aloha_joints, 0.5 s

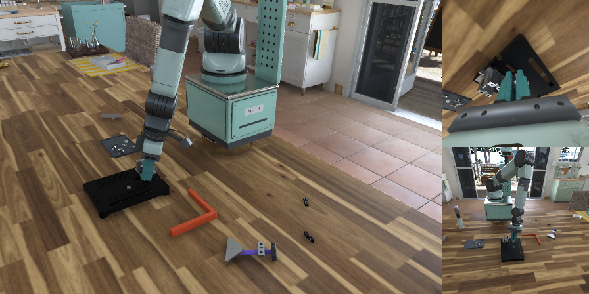R joints -44 51 -19 127 -18 -4 82, 370 108 56, 23 -13 -97, 51 86 1, 11. Camera 706 935 613, -51 -71 -47, -81 58 1
[-0.764, 0.891, -0.326, 2.214, -0.320, -0.062, 1.434, 0.11]

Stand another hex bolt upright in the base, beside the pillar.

[-0.762, 0.903, -0.325, 2.211, -0.318, -0.070, 1.433, 0.00]
